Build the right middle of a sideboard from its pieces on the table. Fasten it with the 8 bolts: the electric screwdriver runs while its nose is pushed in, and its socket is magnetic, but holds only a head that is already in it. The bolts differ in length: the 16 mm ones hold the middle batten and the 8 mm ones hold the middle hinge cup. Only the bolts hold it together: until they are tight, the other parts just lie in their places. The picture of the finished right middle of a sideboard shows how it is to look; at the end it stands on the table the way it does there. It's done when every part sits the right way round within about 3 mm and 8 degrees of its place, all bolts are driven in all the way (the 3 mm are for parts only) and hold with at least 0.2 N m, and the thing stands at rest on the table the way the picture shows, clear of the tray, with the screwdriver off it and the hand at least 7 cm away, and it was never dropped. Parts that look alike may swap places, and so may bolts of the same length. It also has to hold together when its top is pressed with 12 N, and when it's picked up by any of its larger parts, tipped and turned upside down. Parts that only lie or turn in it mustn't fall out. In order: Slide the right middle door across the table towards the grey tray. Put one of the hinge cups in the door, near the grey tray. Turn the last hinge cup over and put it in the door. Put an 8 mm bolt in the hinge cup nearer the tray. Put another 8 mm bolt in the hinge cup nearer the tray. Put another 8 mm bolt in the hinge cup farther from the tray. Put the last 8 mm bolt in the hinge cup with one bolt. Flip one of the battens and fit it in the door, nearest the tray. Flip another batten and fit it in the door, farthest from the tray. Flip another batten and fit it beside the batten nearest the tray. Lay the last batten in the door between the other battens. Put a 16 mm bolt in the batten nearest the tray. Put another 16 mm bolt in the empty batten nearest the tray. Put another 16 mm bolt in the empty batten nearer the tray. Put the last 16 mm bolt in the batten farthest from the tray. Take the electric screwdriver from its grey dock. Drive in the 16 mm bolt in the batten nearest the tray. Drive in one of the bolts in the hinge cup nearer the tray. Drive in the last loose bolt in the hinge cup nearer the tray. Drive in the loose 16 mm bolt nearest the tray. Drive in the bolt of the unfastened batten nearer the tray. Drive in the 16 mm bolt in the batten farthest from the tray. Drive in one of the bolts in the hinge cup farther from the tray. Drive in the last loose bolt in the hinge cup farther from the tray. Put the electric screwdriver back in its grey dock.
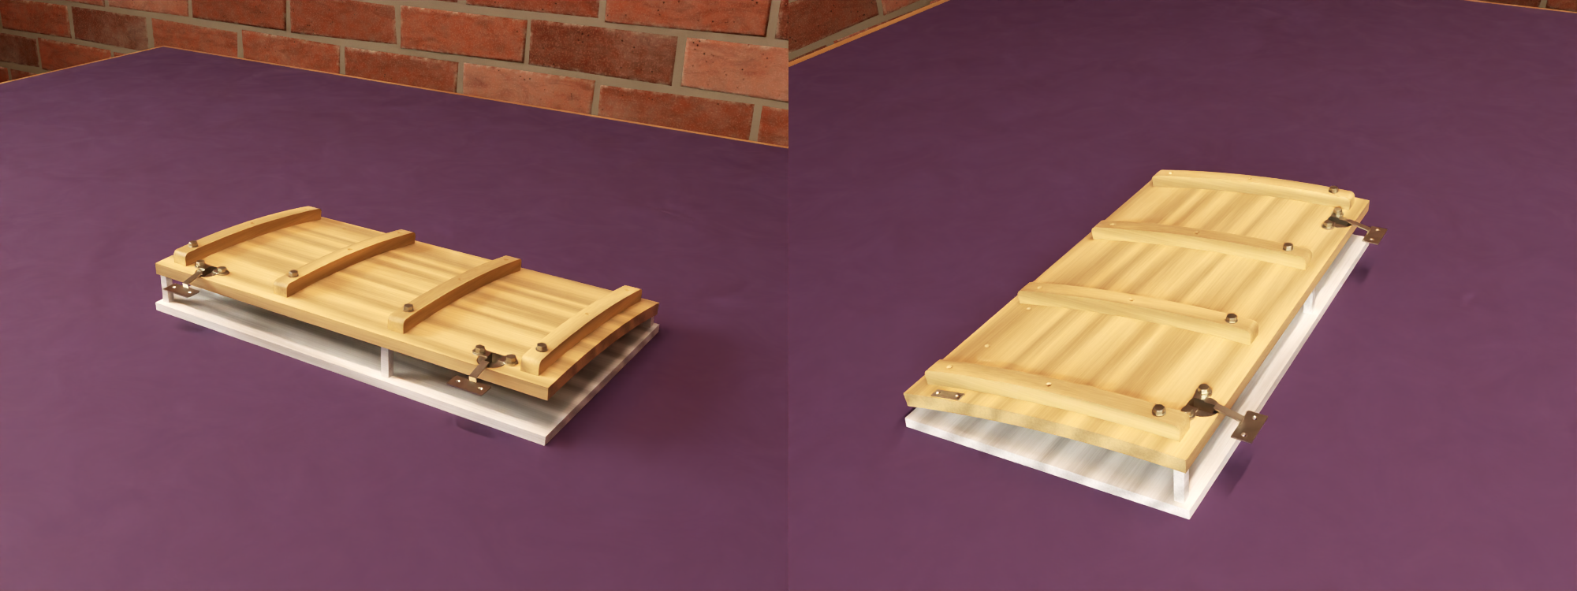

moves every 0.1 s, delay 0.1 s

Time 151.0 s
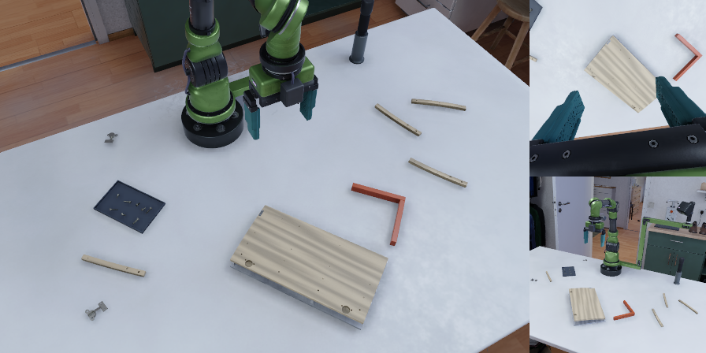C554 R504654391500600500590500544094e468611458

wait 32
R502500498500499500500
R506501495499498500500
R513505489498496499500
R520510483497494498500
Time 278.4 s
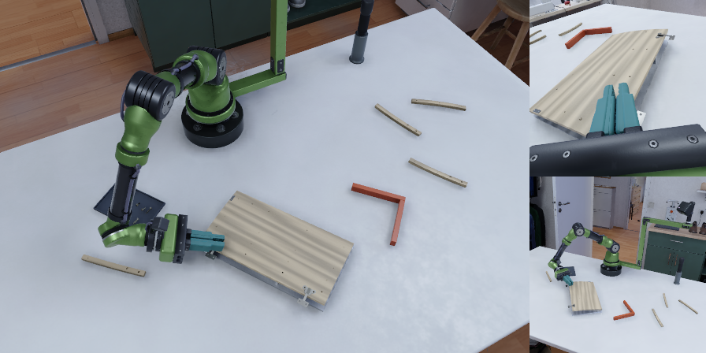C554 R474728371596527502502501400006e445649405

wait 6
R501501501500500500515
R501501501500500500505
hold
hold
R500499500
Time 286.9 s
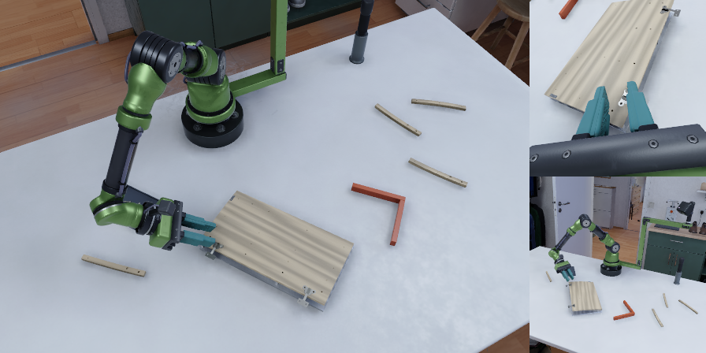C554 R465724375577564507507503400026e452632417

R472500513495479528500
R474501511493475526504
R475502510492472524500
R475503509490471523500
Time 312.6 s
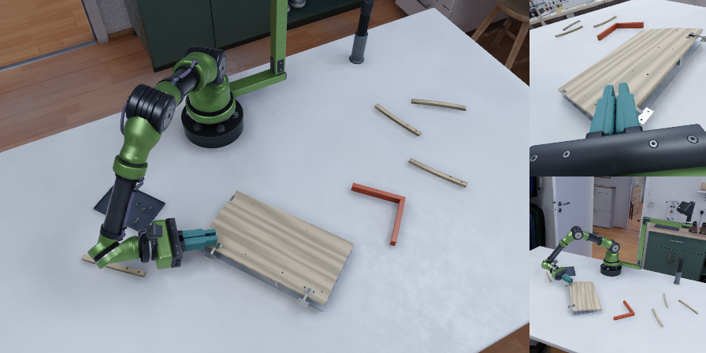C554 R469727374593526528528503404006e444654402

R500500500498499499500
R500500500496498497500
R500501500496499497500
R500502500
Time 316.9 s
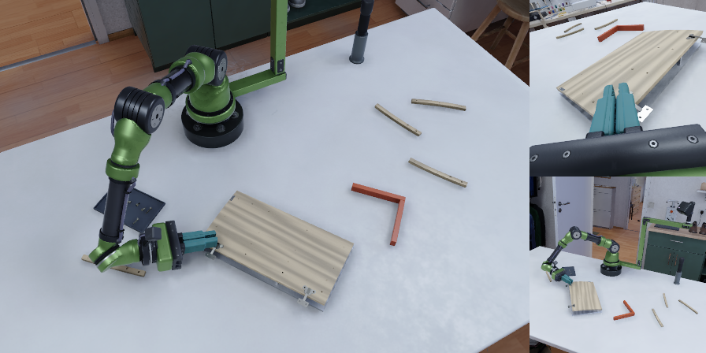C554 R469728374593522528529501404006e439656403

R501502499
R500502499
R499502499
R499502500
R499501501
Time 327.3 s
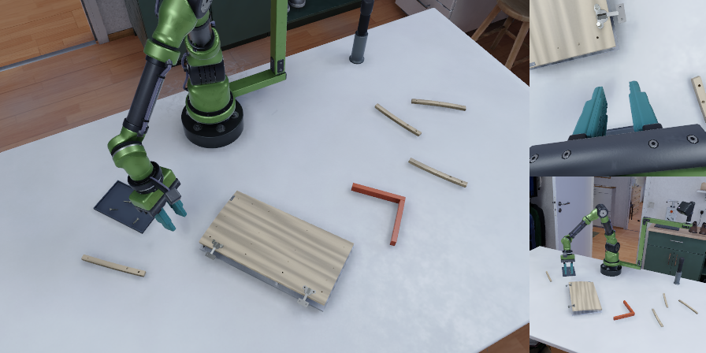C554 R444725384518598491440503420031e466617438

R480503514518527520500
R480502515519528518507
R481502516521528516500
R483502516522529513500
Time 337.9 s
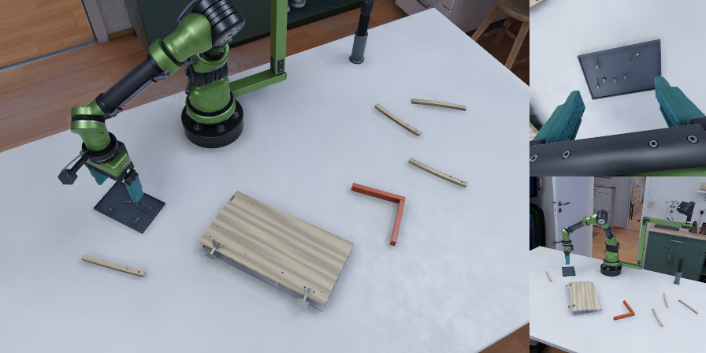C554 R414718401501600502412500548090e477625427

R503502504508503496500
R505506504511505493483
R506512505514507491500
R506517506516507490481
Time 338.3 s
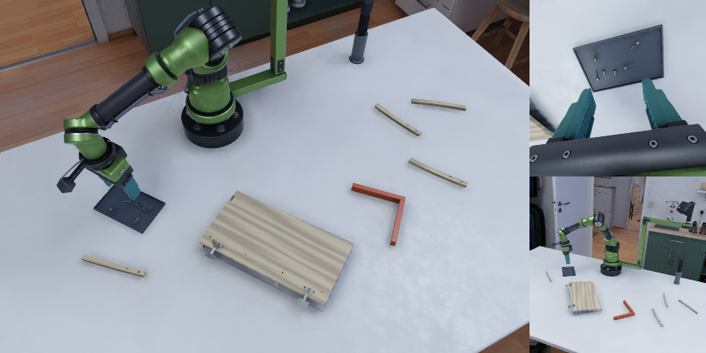C554 R416721403512598518416500555059e474630419

R506520506516507489500
R506521506515506489488
R505521505512505491500
R504518504508504493497
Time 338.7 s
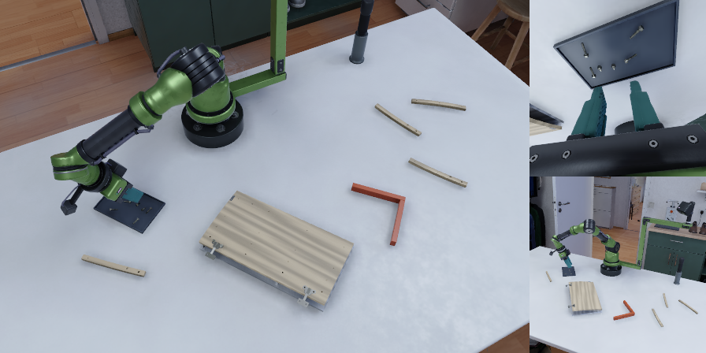C554 R419730405529588537422500562033e465641408

R503512502505503496500
R502507501503502498500
R501504500
R500501500
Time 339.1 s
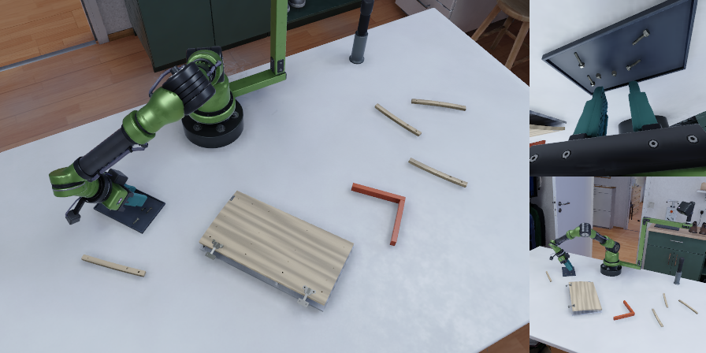C554 R420734406535585540424500565030e463645405

hold
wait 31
R500499500500500500504
R499495500499499501500
R497490499497498503515
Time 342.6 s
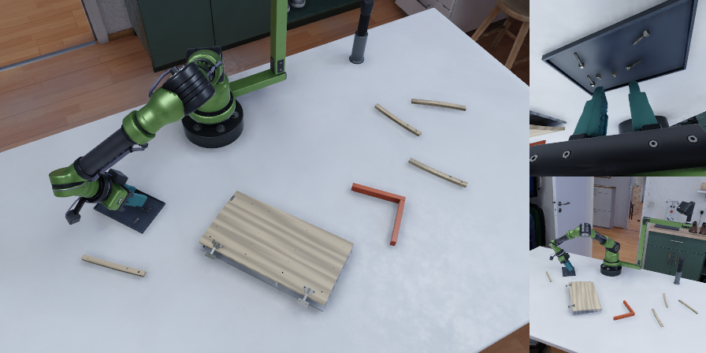C554 R420733406534585540423500564030e463644406

R496484498494497505500
R496480496491496507520
R494478495487494509500
R492478495485493510519
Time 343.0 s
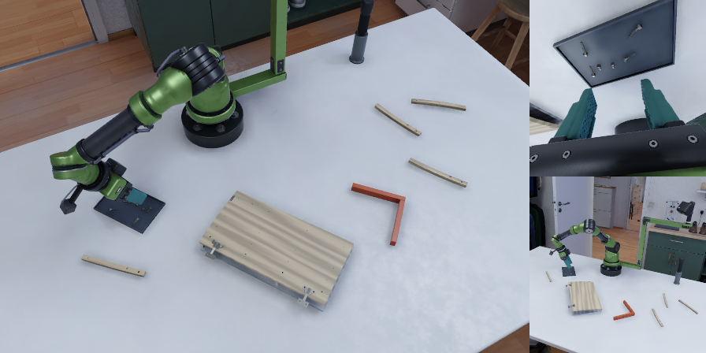C554 R417725404522593529419500559061e469636413

R492482494485493510500
R493487493485493510513
R494492494486493509500
R495496495488495507504
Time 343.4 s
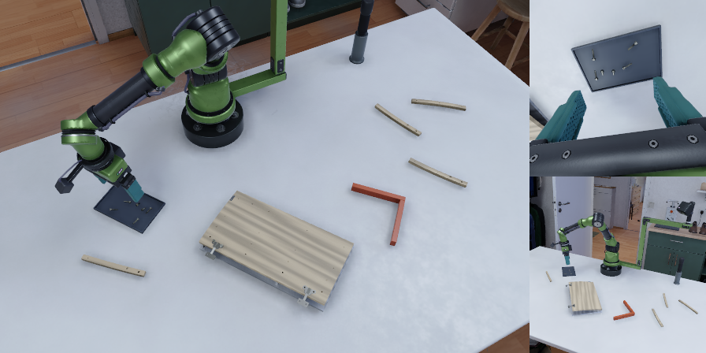C554 R414718402505600508413500550088e475626424

R496499496492497504500
R498501498496498502500
R499501500498499501500
hold
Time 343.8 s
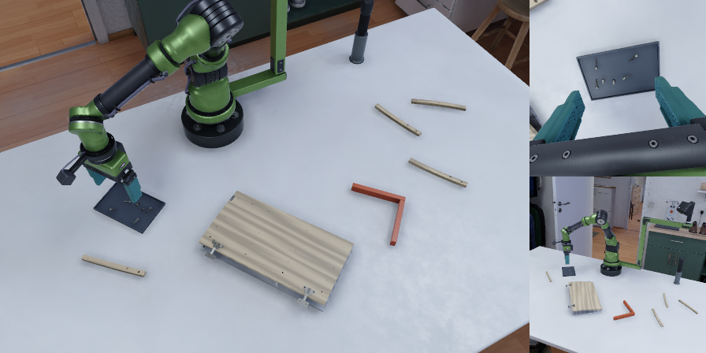C554 R413718401500600500412500547092e476624427

hold
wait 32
R500500500501500500495
R501499501503501499500
R502499502505502498484
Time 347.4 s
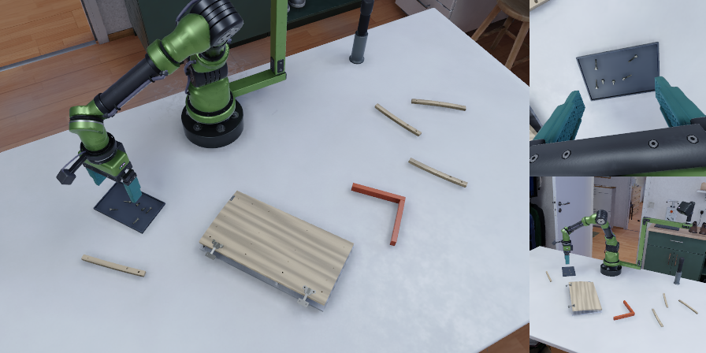C554 R413718401501600501412500547092e476625427

R504502504508504496500
R505506505511506493473
R506511506514507491500
R507515507516508490480
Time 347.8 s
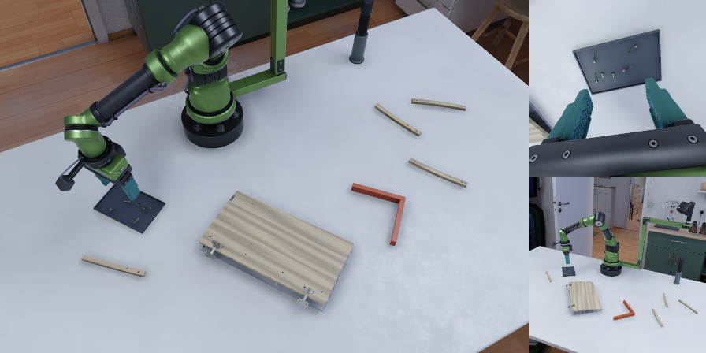C554 R415720402510598515416500553058e473630419

R509520507516508489500
R509522506514507489488
R507521504512506491500
R505518503509505493500
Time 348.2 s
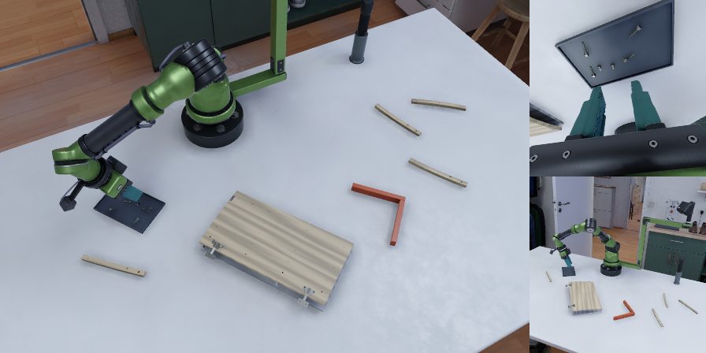C554 R419729405528590534422500563032e466641408

R503513502505503495500
R502507500502501497500
R501503500501501499500
R500501500500500500503
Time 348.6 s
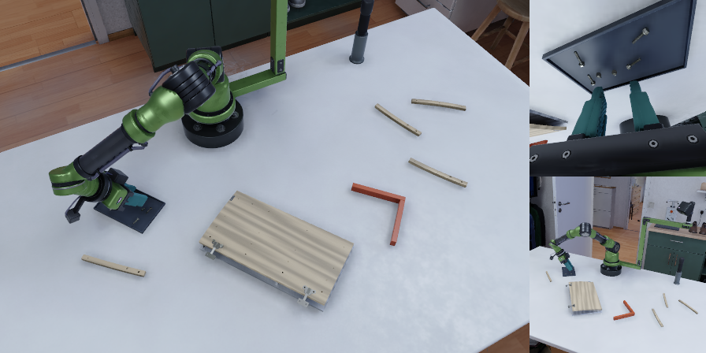C554 R420734406535585540425500566032e463645405

hold
R500500500500500500500
R500500500500500500495
hold
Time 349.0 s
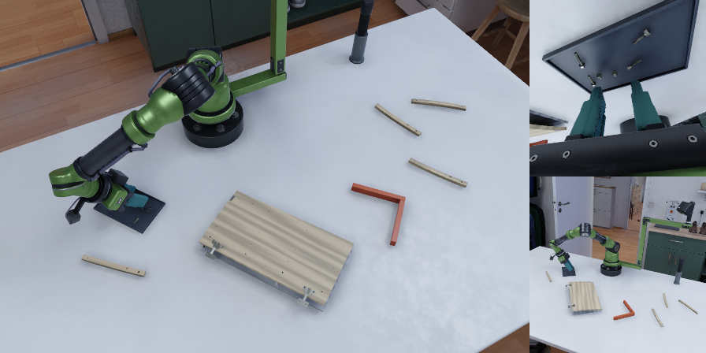C554 R420734406535585540425500566035e463645405

hold
R500499500500500500505
hold
hold
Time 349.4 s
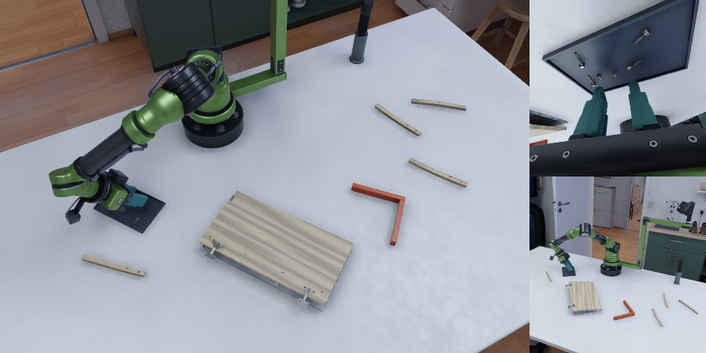C554 R420734406535585540425500566030e463645405

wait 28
R500501500500500500491
R500501500500501500500
R499502500500501500479
R499503500500501501500
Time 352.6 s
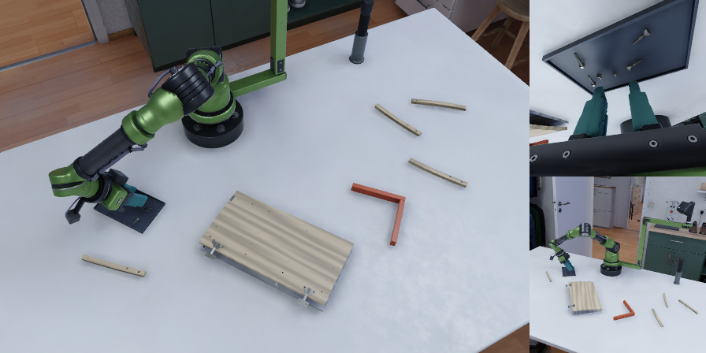C554 R420734406536585539425500567016e462645405

R500503500
R500503500
R500503500
R500503500
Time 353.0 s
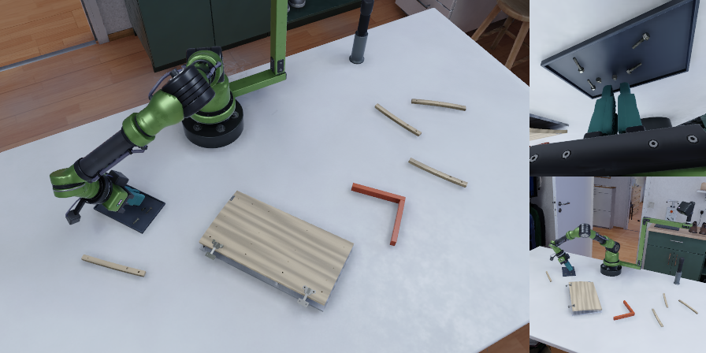C554 R420735406535585539426500567009e463646404

R500504500
R500506500
R500507500
R500506500
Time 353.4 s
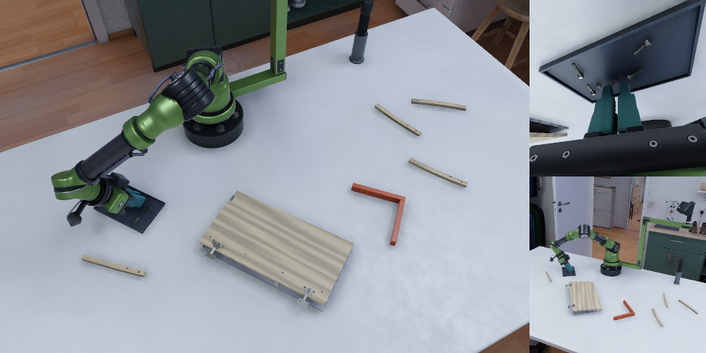C554 R420738406535585539426500567009e462648403

R500504500
R500502500
R500501500500500500491
hold
hold
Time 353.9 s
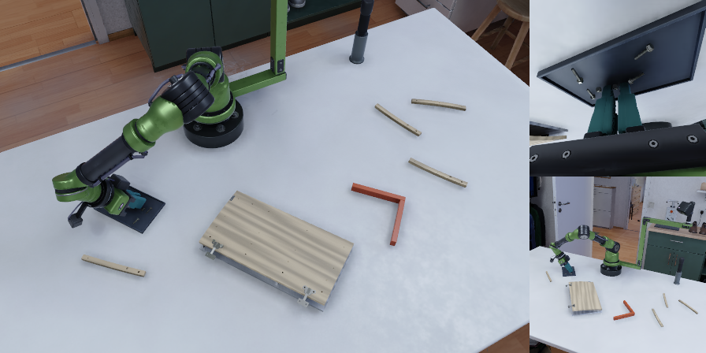C554 R420739406535585539426500567009e462649403

hold
hold
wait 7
R500499500
R500496500500499500500
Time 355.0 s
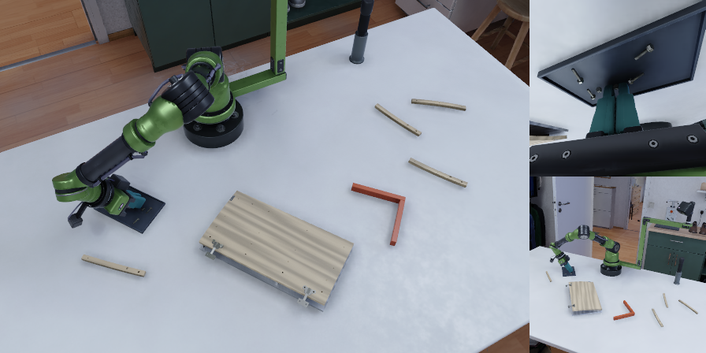C554 R420739406535585539426500567006e462648403

R499495500500496500500
R498496500500491500500
R498497500500488500500
R498499500500487500500
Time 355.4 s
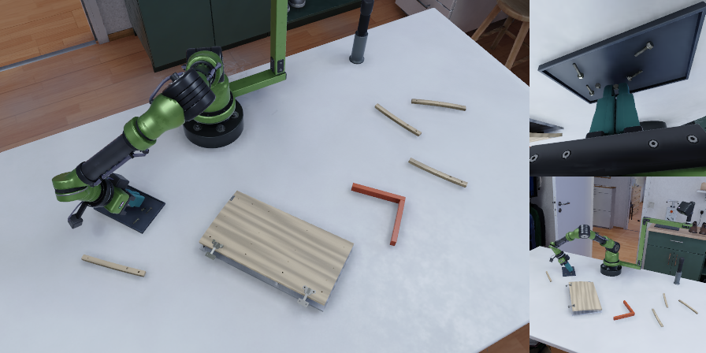C554 R419737406531585542420500560006e464647404

R498500499500486500500
R498499499500486500500
R497499500500486500500
R497500500500486500500
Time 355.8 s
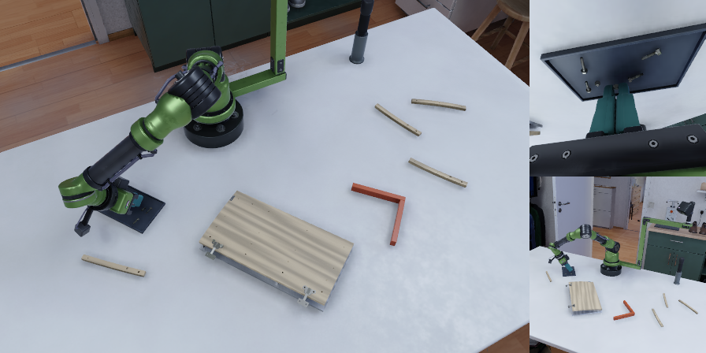C554 R418737405522585548409500541006e466646405

R497500499500486500500
R498500499500487500500
R498500499500487500500
R497500499500486500500
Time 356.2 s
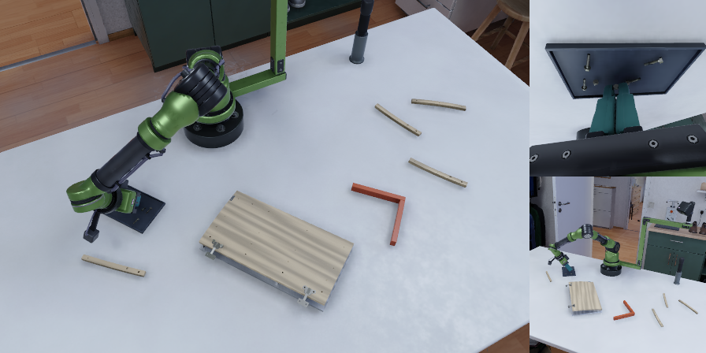C554 R417737405511585552402500521006e469645405

R497500499500486500500
R497500499500486500500
R498500498500486500500
R498499498500486500500
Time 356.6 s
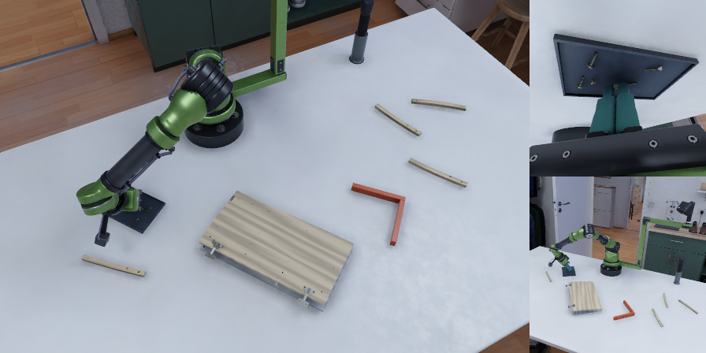C554 R416737405500585553400500499006e472644407

R497499499500486500500
R497500499500487500500
R497501498500487500500
R498501498500488500500
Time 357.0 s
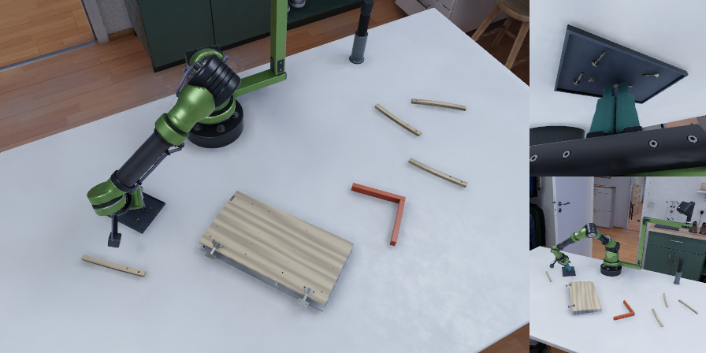C554 R415737404489585551402500478006e475643408

R499503499500492500500
R499505499
R500505500500499500500
R500504500
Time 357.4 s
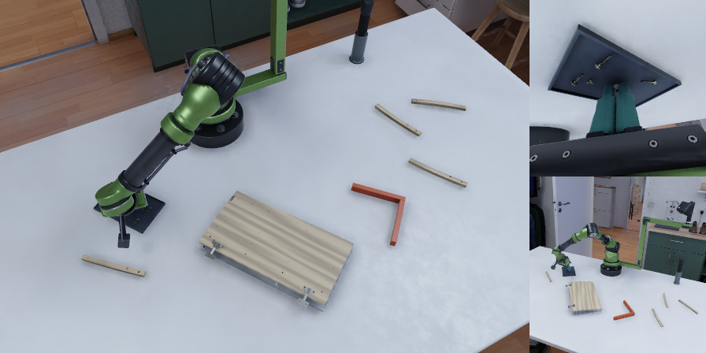C554 R414738404484585550405500469006e476643408

R500503500
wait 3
R500501500500500500514
R500501500500500500505
hold
hold
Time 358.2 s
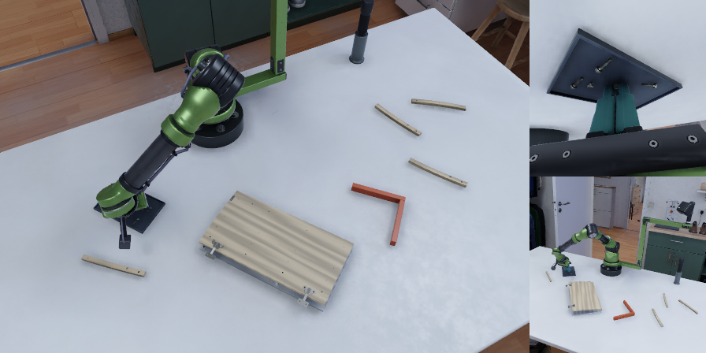C554 R414739404483585550405500468006e476643408

hold
hold
hold
R500501500498500500500
R500500501495500499500
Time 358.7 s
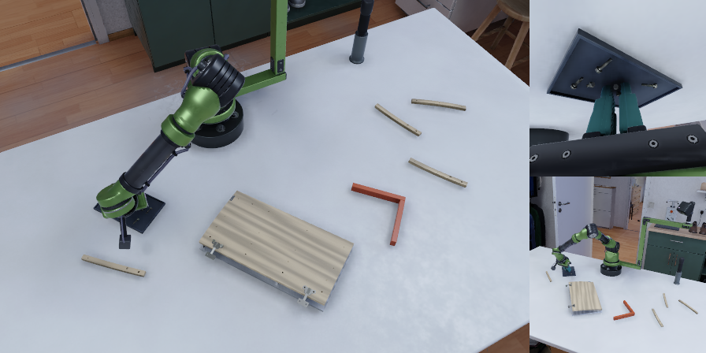C554 R414739404483585549405500468011e476643408

R500500501491501497500
R499501501488501495500
R499501501486500495500
R500501501486500495500
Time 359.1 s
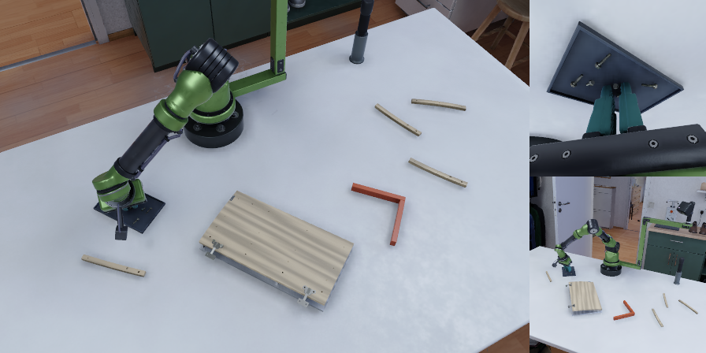C554 R414739404489593534405500469011e472635414

R500501500486500495500
R500501500486500495500
R500502499486500496500
R500501498487500496500
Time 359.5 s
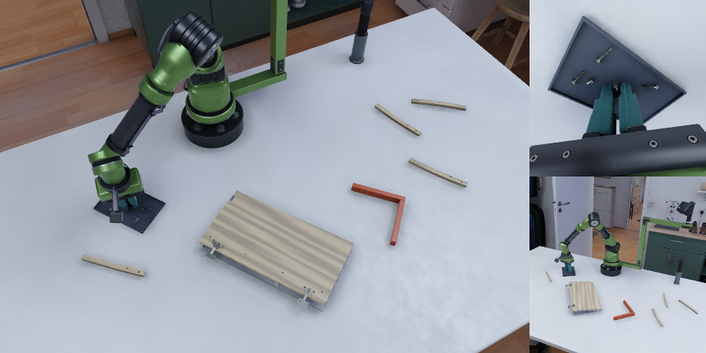C554 R414740404496599513405500469011e465627421

R502501495491500497500
R504501492495500498500
R505502490496500498500
R504503489
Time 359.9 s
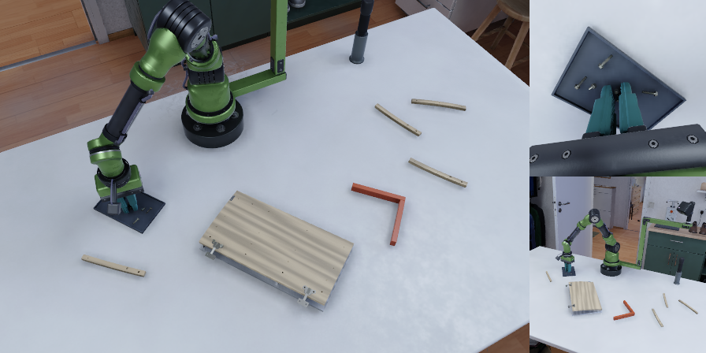C554 R415740401499600502405500469011e461625424

R502502492498500499500
R502502495
R501502497499500500500
R501502498499500500489
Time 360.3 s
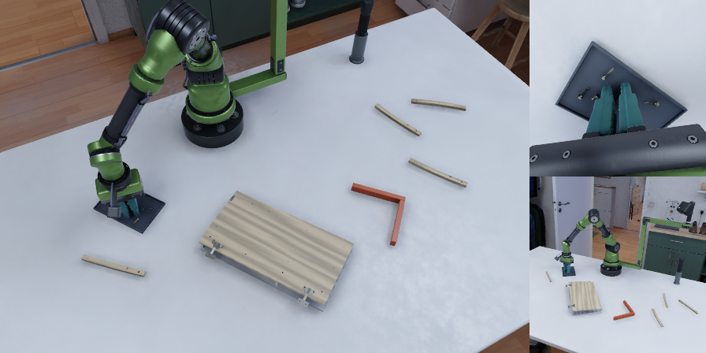C554 R416741398500600500405500469011e461625424

hold
hold
hold
hold
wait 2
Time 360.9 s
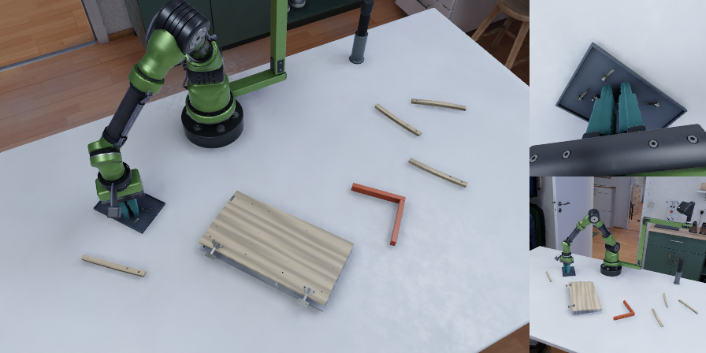C554 R416741398500600500405500469006e461625424

hold
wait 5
Re521512486
hold
hold
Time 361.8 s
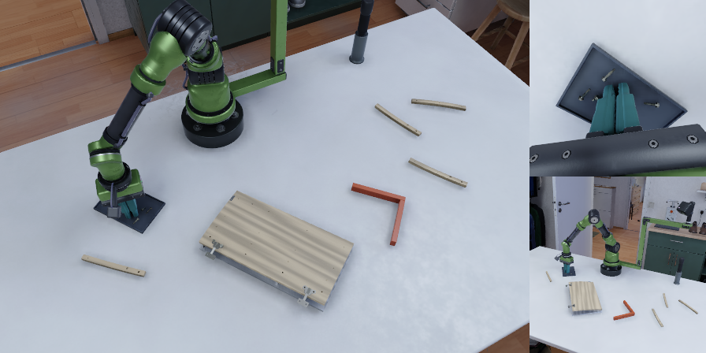C554 R416741398500600499405500469006e466628420

hold
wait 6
R501500500
R501497499
R504491498499498500500
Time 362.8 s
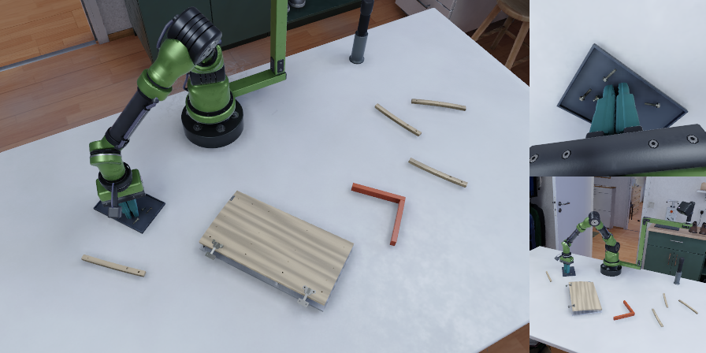C554 R416740398500600499405500469006e466628421

R510485496498496499500
R519481491495493498500
R528480486492490497500
R536482482489487495500
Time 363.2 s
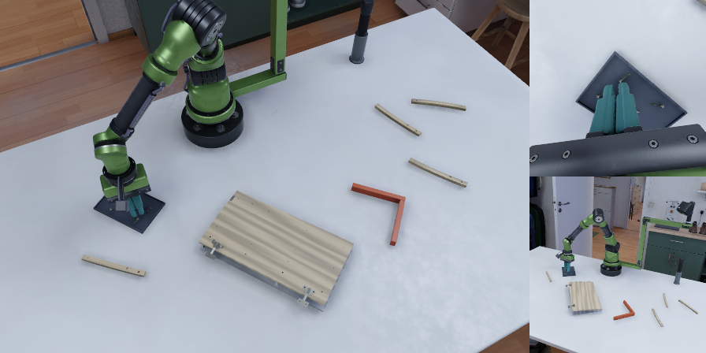C554 R424732394503600492409499459006e469621430

R543484479487485493500
R547486477487484491500
R548488478487484490500
R548489479487484489500
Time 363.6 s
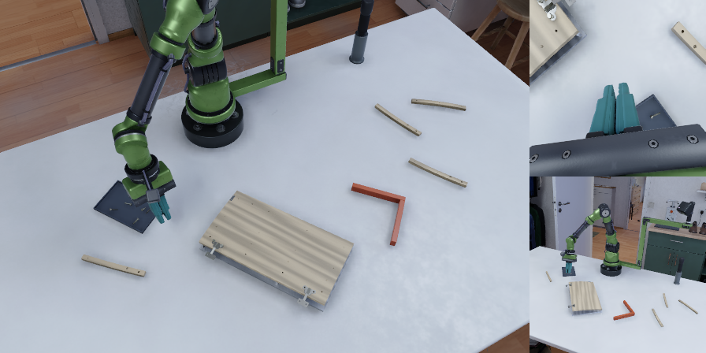C554 R444726384519595475421499438006e467616441

R549489479487483488500
R548490478487483487500
R547492478488484487500
R547493479490484486500
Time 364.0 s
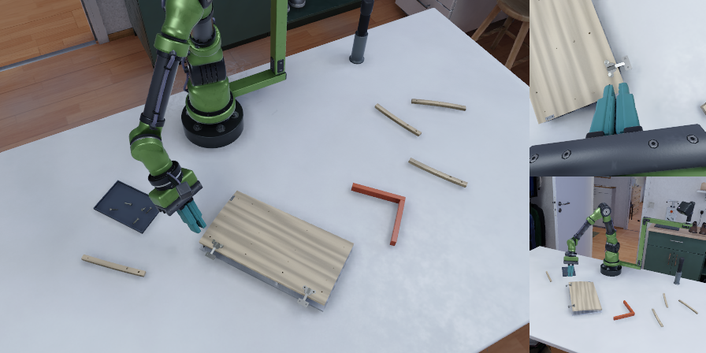C554 R466722374543583465439499420006e466616440

R548494480491483485500
R550495481491483484500
R551496482492484484500
R550498482494484484500
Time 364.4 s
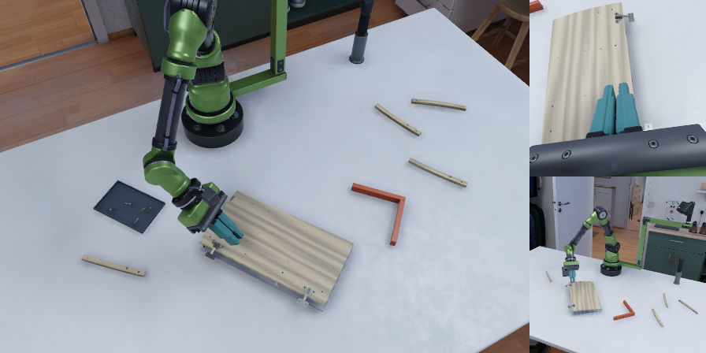C554 R488719366569566470461499408006e467622429

R549499483495483483500
R546500484496484483500
R544501484497485483500
R540504485498486484500
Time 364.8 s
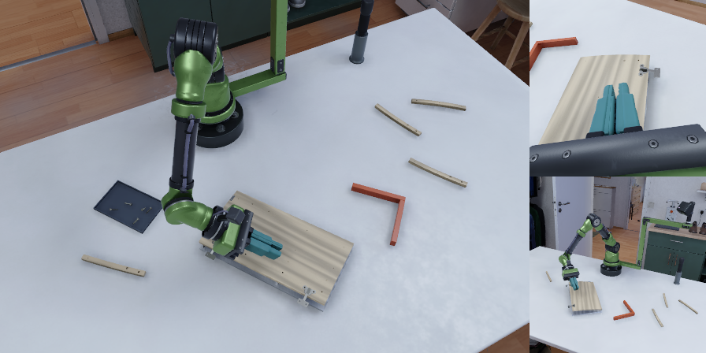C554 R509719358589544486485499401006e467633415

R535507487499488486500
R527509490500491490500
R519511493500493493500
R512509495500496495500
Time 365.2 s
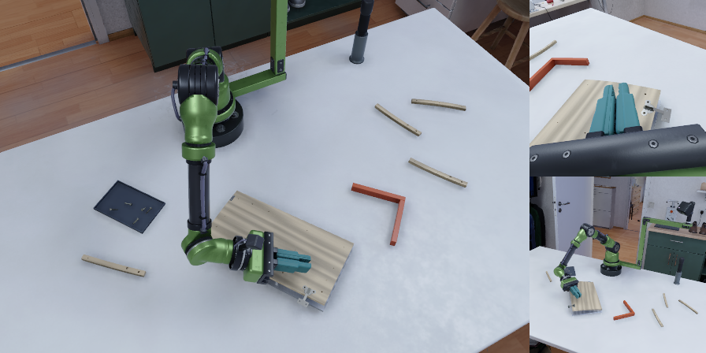C554 R521722353596529500501499400006e467647404

R507507497
R503504499500500499500
hold
hold
